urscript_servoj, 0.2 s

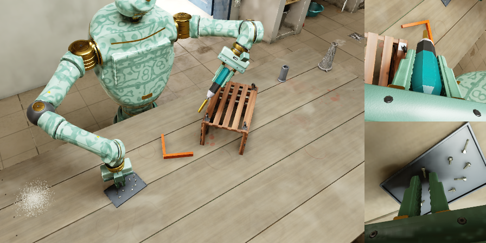R joints 90 53 -94 93 -125 91 -154, 532 -315 26, 0 0 -100, 21 98 0, 13. L joints 106 46 -66 94 -96 105 -26, 522 145 342, 0 -60 -80, -73 -55 41, 29. Torso joints 235. Base. Camera 1195 -448 1038, -59 37 -72, 53 85 1
servoj([1.5781, 0.9321, -1.6488, 1.6202, -2.1833, 1.5867, -2.6896]) # right
rq_move(225) # right
servoj([1.8563, 0.8026, -1.1533, 1.6440, -1.6696, 1.8344, -0.4460]) # left
rq_move(187) # left
set_torso([0.235])
set_base([0.000, 0.000, 0.0000])

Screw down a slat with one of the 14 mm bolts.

servoj([1.5777, 0.9329, -1.6485, 1.6215, -2.1831, 1.5862, -2.6887]) # right
servoj([1.7967, 0.6974, -1.1308, 1.6120, -1.6692, 1.7249, -0.3394]) # left
rq_move(255) # left
